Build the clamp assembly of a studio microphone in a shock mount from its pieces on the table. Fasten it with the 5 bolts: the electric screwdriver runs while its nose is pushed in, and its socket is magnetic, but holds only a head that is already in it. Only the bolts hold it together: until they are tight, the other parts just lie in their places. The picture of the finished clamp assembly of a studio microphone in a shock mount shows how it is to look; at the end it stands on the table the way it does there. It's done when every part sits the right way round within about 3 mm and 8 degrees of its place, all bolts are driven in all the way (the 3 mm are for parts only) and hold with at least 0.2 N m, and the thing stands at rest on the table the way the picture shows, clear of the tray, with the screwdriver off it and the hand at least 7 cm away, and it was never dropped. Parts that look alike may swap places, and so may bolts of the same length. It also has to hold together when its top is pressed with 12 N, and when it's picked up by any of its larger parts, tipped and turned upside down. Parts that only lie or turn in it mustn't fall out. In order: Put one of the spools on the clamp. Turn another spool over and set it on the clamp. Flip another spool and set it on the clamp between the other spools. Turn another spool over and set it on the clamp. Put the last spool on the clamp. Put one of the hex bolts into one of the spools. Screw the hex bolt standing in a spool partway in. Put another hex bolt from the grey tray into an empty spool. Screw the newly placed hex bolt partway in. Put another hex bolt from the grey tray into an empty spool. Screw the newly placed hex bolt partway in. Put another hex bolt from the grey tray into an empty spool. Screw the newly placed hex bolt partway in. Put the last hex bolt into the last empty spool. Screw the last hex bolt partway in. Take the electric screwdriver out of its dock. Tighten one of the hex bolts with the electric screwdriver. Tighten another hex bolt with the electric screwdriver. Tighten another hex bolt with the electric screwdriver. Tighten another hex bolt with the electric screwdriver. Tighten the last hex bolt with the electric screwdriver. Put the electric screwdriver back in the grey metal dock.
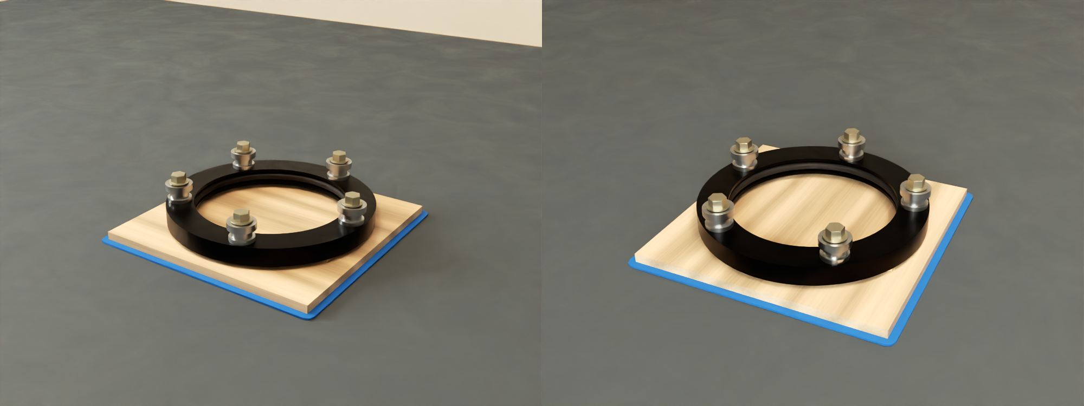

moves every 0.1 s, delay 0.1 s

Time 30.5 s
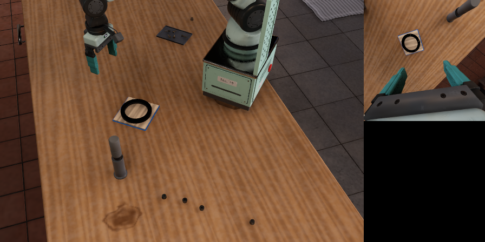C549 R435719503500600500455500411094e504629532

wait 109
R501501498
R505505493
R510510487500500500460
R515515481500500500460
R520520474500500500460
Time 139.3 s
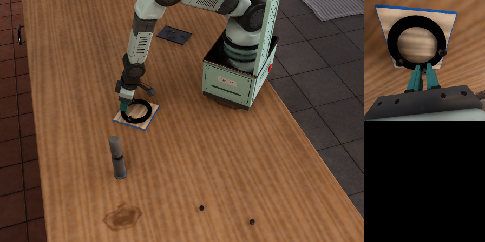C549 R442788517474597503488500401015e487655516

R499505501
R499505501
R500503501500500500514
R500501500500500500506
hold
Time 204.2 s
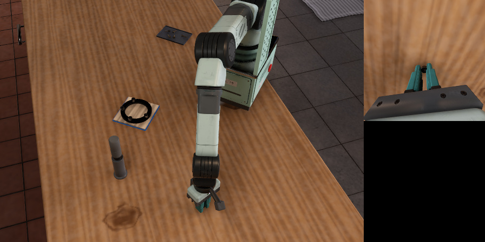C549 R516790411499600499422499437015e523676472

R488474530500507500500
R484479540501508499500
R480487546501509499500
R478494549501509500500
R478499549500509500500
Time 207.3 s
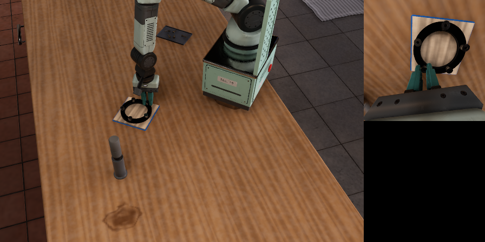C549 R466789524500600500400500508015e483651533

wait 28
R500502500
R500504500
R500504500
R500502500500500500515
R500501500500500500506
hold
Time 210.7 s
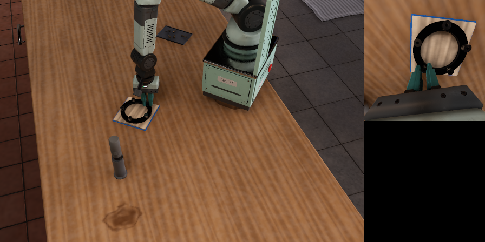C549 R466790524501600500400501508026e482652533

hold
hold
hold
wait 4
Re502500494
hold
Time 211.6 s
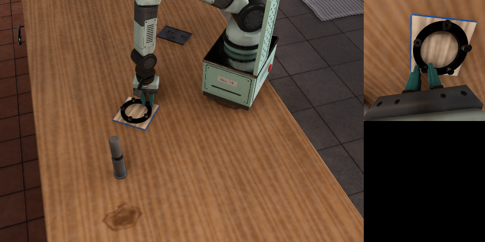C549 R466790524501600500400501508021e483652532

hold
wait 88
R500499500
R500494500
R501487501501501500529
R503482507502504500500
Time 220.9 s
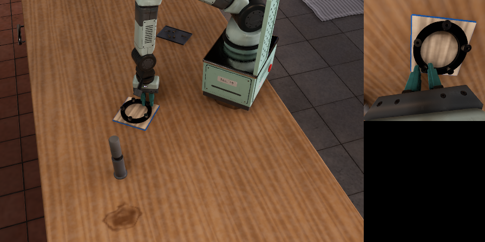C549 R466789524501600500400501508021e484650532

R505481514504508500500
R508484526506513499500
R511489536508516498500e507490502
R514495545509518497500
R516499549509520497500
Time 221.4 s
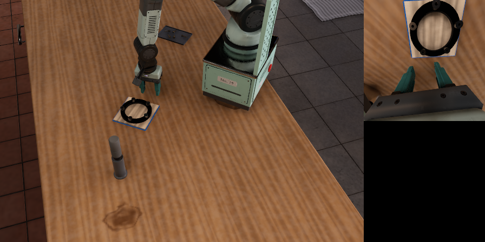C549 R470781536503600509404500528050e489643532

R518500552509521496500
R518500552509521495500
R517500552509521494500
R516499550509521494500
R516499552509521493500
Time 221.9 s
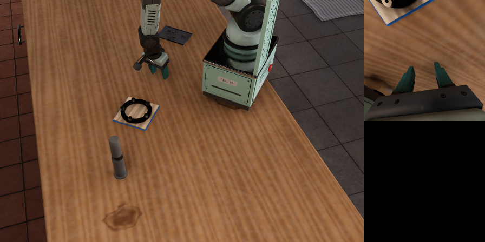C549 R479781563517596521421501561050e486646538

R517498552508521492500
R516498550506520492500e489511528
R516499551506521492500
R516500552506521491500
R516500551505520491500e489519535
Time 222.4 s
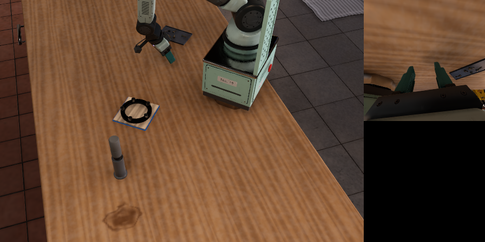C549 R487780589539590522450501587050e479653552

R516499551504521491500
R515499549504521491500
R514499550503520490500
R514499550502520490500
R515499549501520490500e500528547
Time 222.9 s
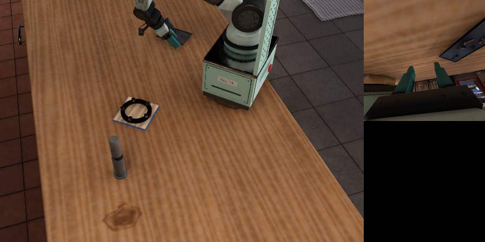C549 R495779615559580509485500599050e475665572

R516500546501519490500
R515502541500517492500
R512504535500515493500
R509508528499512494500
R505513518499509495500
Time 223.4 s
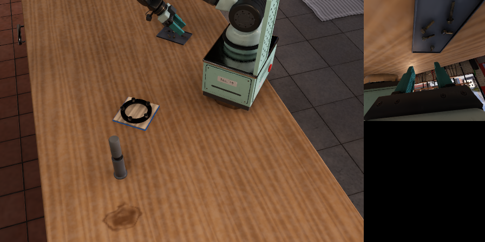C549 R502780637571570488517500599050e478680593

R503514510500506497500
R501512504500503499500
R500507501500501500500
hold
hold
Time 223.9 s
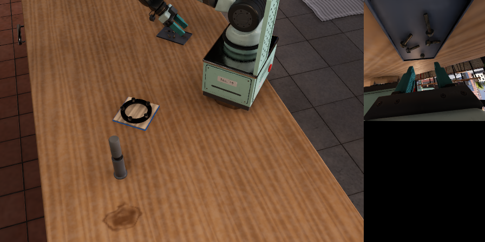C549 R503786640572567482524500597050e479687598

hold
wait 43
R499502500500500500467
R499506501
R499509501
R499512501
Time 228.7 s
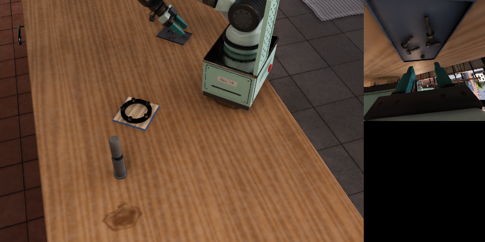C549 R502787641572567482524500597042e479689598

R499512500
R500510500
R500505500
R500503500
R500502500500500500483
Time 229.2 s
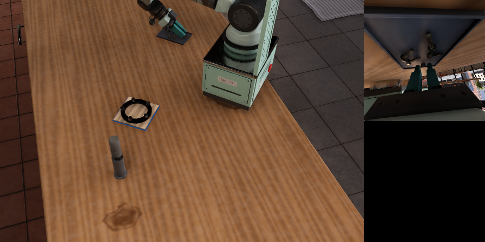C549 R502792641572567482524500597017e479693599

hold
hold
hold
hold
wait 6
Re494506491
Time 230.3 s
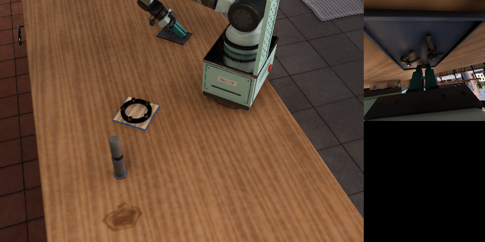C549 R502792641572567482524500597011e479693599

hold
hold
R500500500
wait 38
R500498500
R500493499
R500486498500498501500
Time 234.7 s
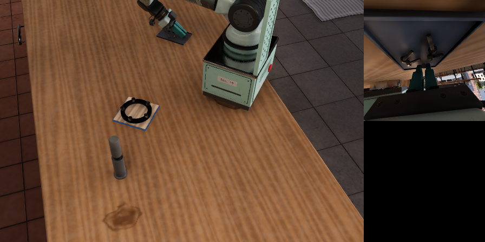C549 R502791641572567482524500597011e477694596

R496478496501492505500
R491473492502485509500
R484471484502480512500
R478474476501477514500
R473481469499475515500
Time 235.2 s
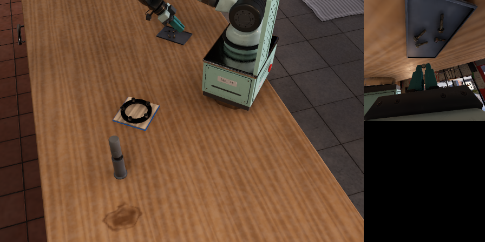C549 R498780636564577499502500600011e476671582

R470487463497473515500
R469493459496473515500
R469497457495473516500
R470499457493473515500
R470500455491473515500
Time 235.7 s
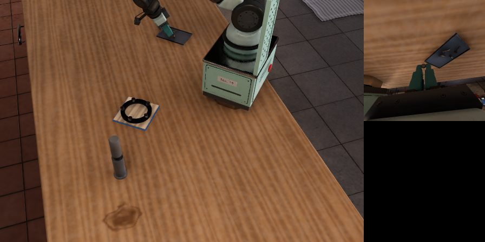C549 R481775613532593519450500587011e482650565

R473501455490473514500e519475504
R475502454489473513500
R476501454487473511500
R476501453486473510500
R475501451485473509500
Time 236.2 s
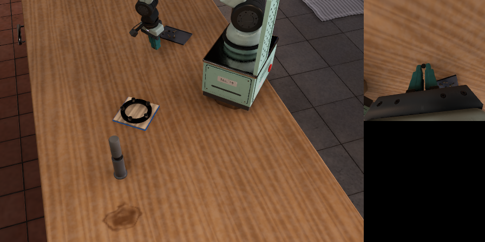C549 R469775592506599510418499557011e490641570

R476501450484473507500
R477501450484473505500
R479502449483473504500
R481503447482473503500
R483502446482473501500e493527531
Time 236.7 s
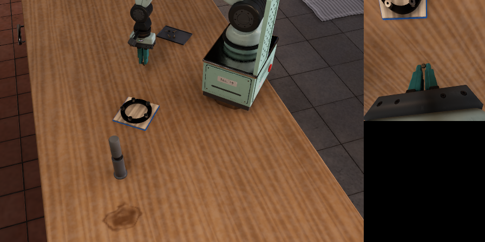C549 R457776565497598482401499511011e491645584

R486501446483473499500
R489501446483473497500
R491502450485475496500
R494504457487479496500
R495510468489483496500
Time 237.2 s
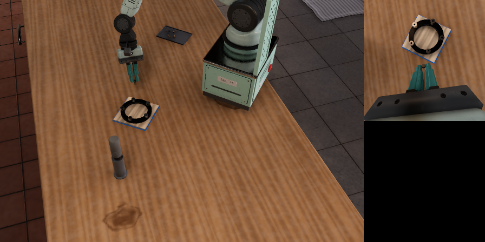C549 R451777536518588456408499462011e483661590

R496515479492487497500
R498515490496492498500
R500512497
R500507501
hold
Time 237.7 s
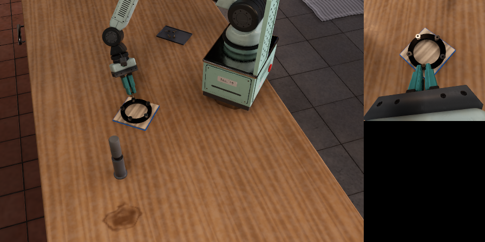C549 R450783531526584452413499450011e478672589

hold
hold
R500500500499500500500
hold
hold
hold
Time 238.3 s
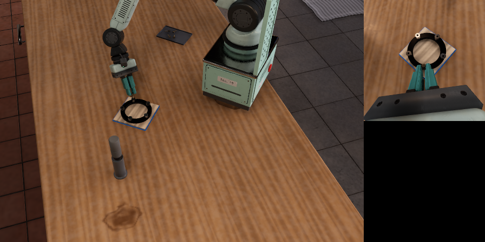C549 R450783531526584452413498450011e478672590

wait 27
R500500500500500499500
R501501500501500498500
R501502500501500498500
R500502500500500499500
R500502500
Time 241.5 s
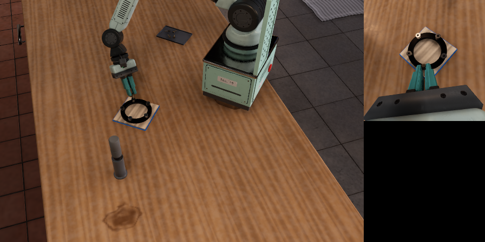C549 R450784531528583452413501450011e478673589

hold
R500501500
R500501500
R500502500
hold
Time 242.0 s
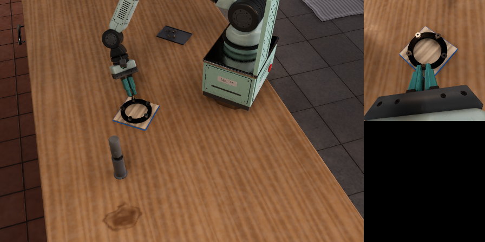C549 R450785531528583452413501450011e477674589

R500500500
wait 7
R500501500
hold
R499501500
hold
hold
hold
R501500499
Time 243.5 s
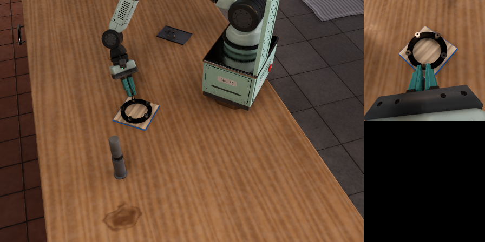C549 R450785531528583452413501450011e477674589

hold
R501500500
hold
R501500501
R500500501
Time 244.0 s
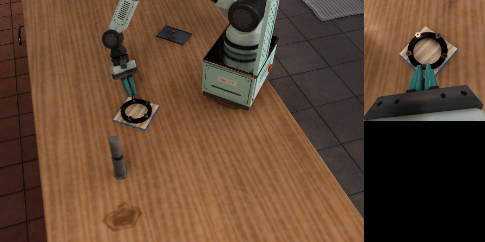C549 R450785531528583452413501450011e477674589

R499500501
hold
R499500500
hold
R500500499
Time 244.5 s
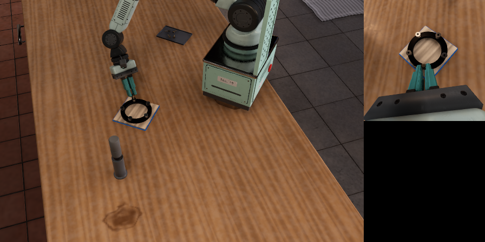C549 R450785531528583452413501450011e477674589

hold
hold
hold
hold
hold
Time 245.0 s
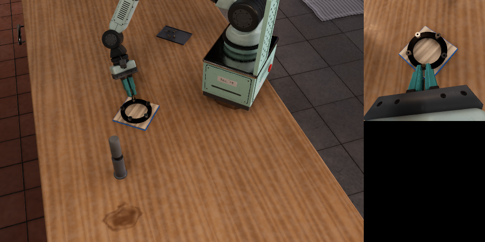C549 R450785531528583452413501450011e477674589

Re494485473
hold
hold
hold
hold
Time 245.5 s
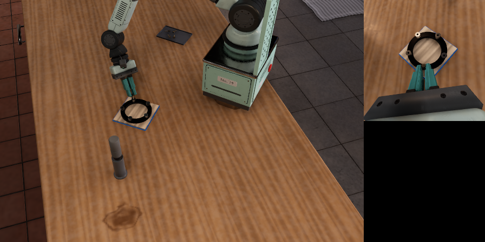C549 R450785531528583452413501450011e476670582

hold
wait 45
R501501500
R501502500
R500503500
R500504501
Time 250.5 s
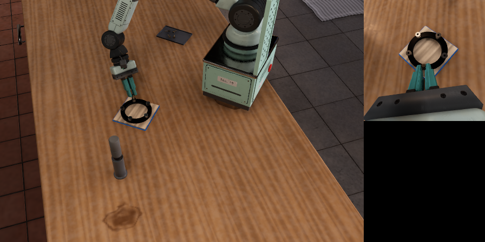C549 R450786531528583452413501450011e476671582

R500504501
R500504501
R500504500
R500504500500500500514
R500502500500500500507
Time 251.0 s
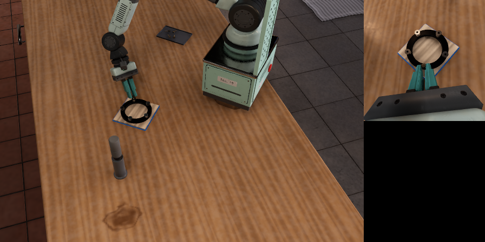C549 R450788531528583452413501450011e475672582

R500501500
hold
hold
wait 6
Re497493485
hold
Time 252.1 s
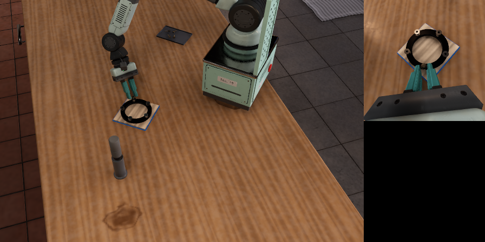C549 R450788531528583452413501450018e475672580

hold
hold
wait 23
R500500500502495501500
R499499499505484504500
R499498498508473507506
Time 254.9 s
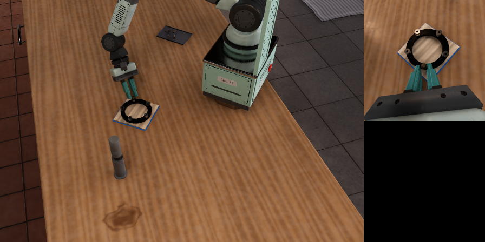C549 R450788531529584455416501446018e474670575

R499497497510464509500
R500497497510459512500
R501498497508456514500
R501498498505455514500
R501498498503453515500
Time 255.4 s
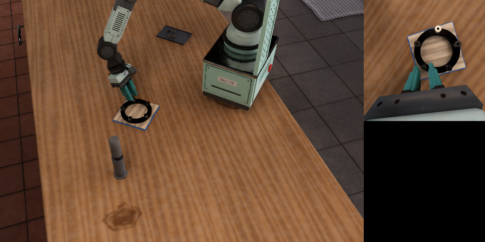C549 R450787530530595490468500405024e474663556

R501498498501454514500
R502498499499455513500
R502499499497454511500
R502499500496453509500
R501499500496452507500e503494511
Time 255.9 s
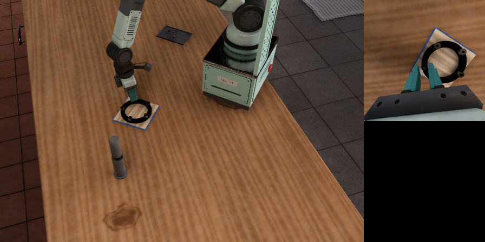C549 R451786529508600504550500414024e478655550

R501499501496453504500
R500500501496453502500
R500500500497453501500
R500500500499453501500
R500500500500452501500
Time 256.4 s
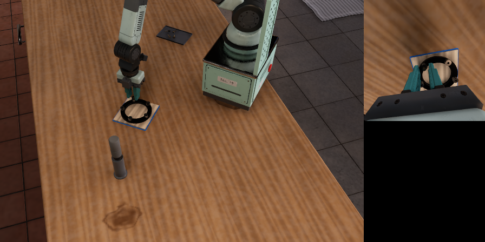C549 R451786529500600500598500482024e478656560

R500500500500453500500
R500500501500451500500
R500500500500452500500
R500500500500452500500
R500500500500452500500
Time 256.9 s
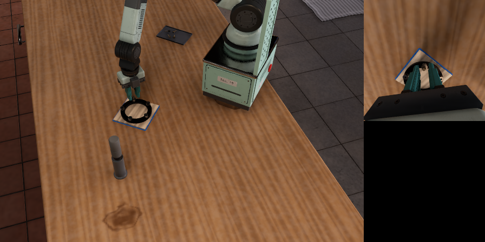C549 R451786529500600500578500563024e477660569

R500500500500452500500
R500500500500452500500
R500500500500451501500
R500500500500452501500
R500501499500452500500
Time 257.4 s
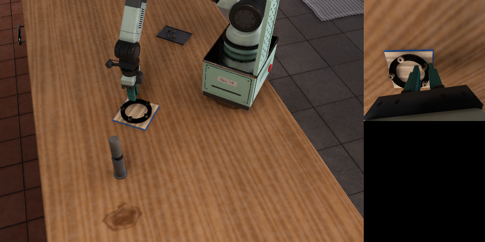C549 R451786529500600500502500600024e476665576

R500501500500454500500e499511512
R500500500500458500500
R500500501500467500500
R500500500500483500500
hold
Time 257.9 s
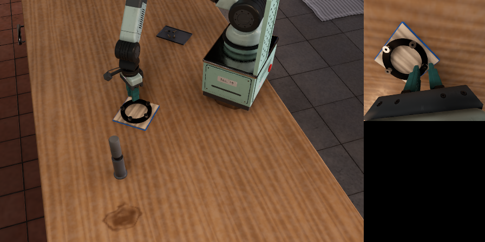C549 R451786530500600500437500578024e476668580

hold
hold
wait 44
R499500500500500500496
hold
hold
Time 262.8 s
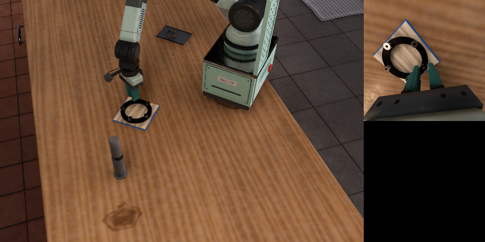C549 R451786529500600500436500577023e476668580

R500500500500500500505
R500500500500500500505
R500500500500500500505
R500500500500500500505
R500500500500500500505
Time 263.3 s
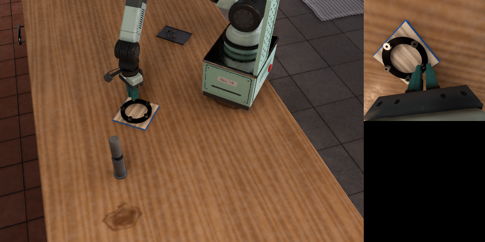C549 R451786529500600500436500577010e476668580

R500500500500500500505
R500500500500500500505
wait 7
Re501484480
hold
hold
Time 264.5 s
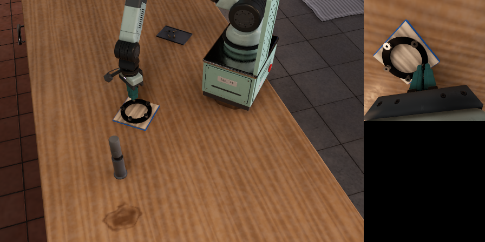C549 R451786529500600500436500577008e476664575

hold
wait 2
R500501500500501500500
R500502500500508500500
R500503500500517500500
R500503500500529500500
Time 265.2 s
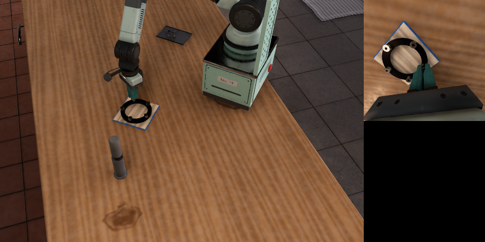C549 R451786529500600500445500584008e476664574

R500502500500538500500
R501502500500544500500
R501502500500548500500
R501502500500549499500
R501502500500549499500
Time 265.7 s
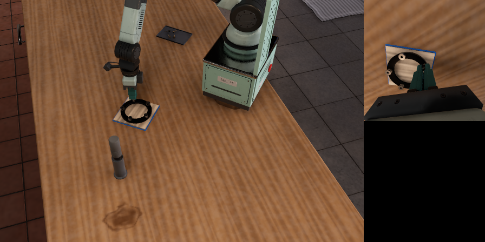C549 R451786529500600500520500598008e477660567

R501502500500550500500
R501502500500549500500
R501502500500550500500
R501502500500550499500
R500502500500550499500
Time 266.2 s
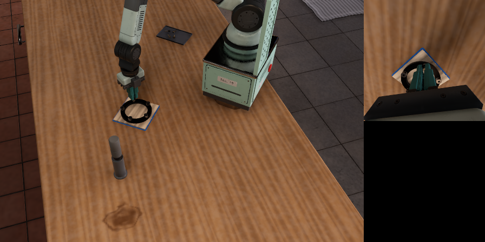C549 R451786529500600500588500547008e478655557

R500502500500549500500
R500502500500550500500
R501502499500549500500
R500502499500550500500
R500502499500549500500
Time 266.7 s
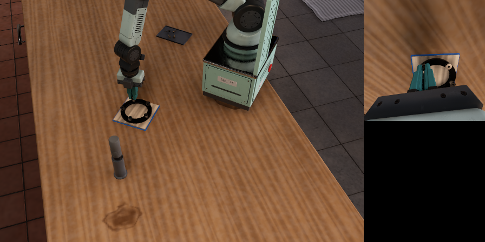C549 R451786530500600500592500461008e479653547

R500501499499549500500
R500502499499549500500
R499502499500550500500
R499501499500548500500
R499501499500549501500
